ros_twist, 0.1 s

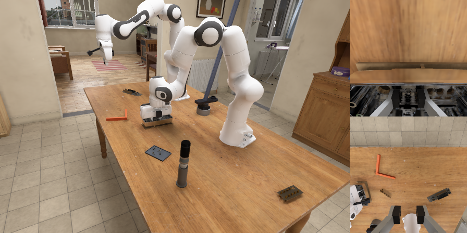R 600 -329 329, 0 0 -100, 0 -100 0, 24. L 397 24 34, 0 0 -100, -100 4 0, 26. Camera 879 1028 630, -47 -76 -45, -87 50 6

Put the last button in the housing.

right_twist: {linear: {x: 0.000, y: 0.000, z: 0.000}, angular: {x: 0.00, y: 0.00, z: 0.00}}
right_gripper: {position: 0.024}
left_twist: {linear: {x: 0.000, y: 0.000, z: 0.000}, angular: {x: 0.00, y: 0.00, z: 0.00}}
left_gripper: {position: 0.027}
